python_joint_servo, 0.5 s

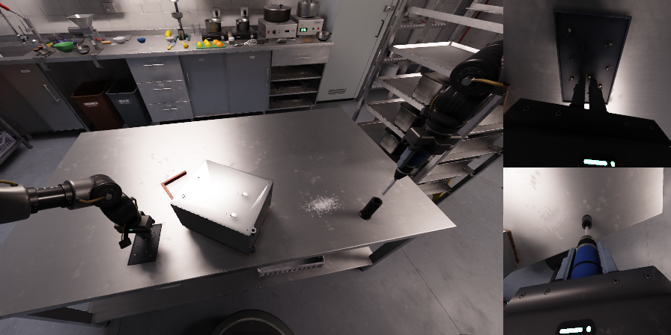R joints 117 51 -125 82 -79 18 -62, 543 -491 1078, 0 0 -100, 0 -100 0, 37. L joints 71 52 -110 92 -55 -13 128, 449 409 775, 0 0 -100, 1 100 0, 9. Torso joints 807. Base. Camera 130 -1 1503, 68 0 -73, -1 -100 0
right.servo_j([2.035, 0.885, -2.177, 1.427, -1.379, 0.318, -1.085])
right.gripper.move(0.037)
left.servo_j([1.234, 0.905, -1.923, 1.600, -0.952, -0.224, 2.229])
left.gripper.move(0.009)
torso.move(0.807)
base.move(0.000, 0.000, 0.000)

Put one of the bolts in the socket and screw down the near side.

right.servo_j([2.043, 0.884, -2.176, 1.431, -1.387, 0.320, -1.083])
right.gripper.move(0.000)
left.servo_j([1.258, 0.905, -1.965, 1.608, -0.931, -0.215, 2.239])
left.gripper.move(0.012)
torso.move(0.805)
